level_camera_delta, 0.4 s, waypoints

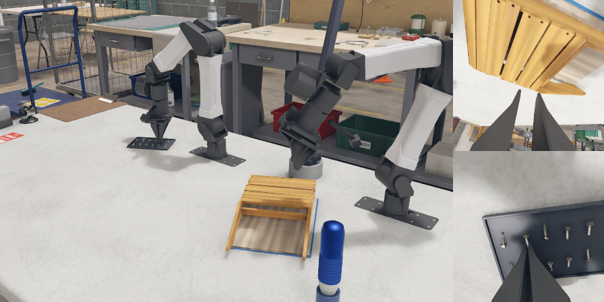R -244 603 1555, 0 100 1, -99 0 13, 1. L 163 466 1042, -52 85 10, -5 8 -100, 19. Camera 618, -1 38 92, 100 2 0

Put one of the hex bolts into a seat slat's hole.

R501500498499500499499 L428500539523450513498
